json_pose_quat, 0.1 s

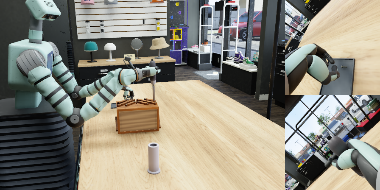R 649 -156 301, 54 84 4, 84 -54 -1, 0, tips 11 48 97, 17 24 96, 5 35 64. L 543 179 33, 0 0 -100, -78 -63 0, 0, tips 14 -30 90, 15 -49 92, 5 -36 62. Base. Camera 354 -1507 543, 16 95 -27, 99 -17 -3
{"right": {"position": [0.649, -0.156, 0.301], "rotation": [0.352, -0.609, -0.327, -0.632], "gripper": 0.000, "thumb": [0.011, 0.048, 0.097], "index": [0.017, 0.024, 0.096], "middle": [0.005, 0.035, 0.064]}, "left": {"position": [0.543, 0.179, 0.033], "rotation": [0.001, 0.902, -0.431, 0.001], "gripper": 0.000, "thumb": [0.014, -0.030, 0.090], "index": [0.015, -0.049, 0.092], "middle": [0.005, -0.036, 0.062]}, "base": [0.000, 0.000, 0.000]}

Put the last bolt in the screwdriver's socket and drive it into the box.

{"right": {"position": [0.650, -0.156, 0.297], "rotation": [0.355, -0.606, -0.326, -0.633], "thumb": [0.018, 0.058, 0.092], "index": [0.019, 0.017, 0.090], "middle": [0.005, 0.035, 0.061]}, "left": {"position": [0.543, 0.179, 0.032], "thumb": [0.014, -0.030, 0.091], "middle": [0.005, -0.037, 0.063]}}
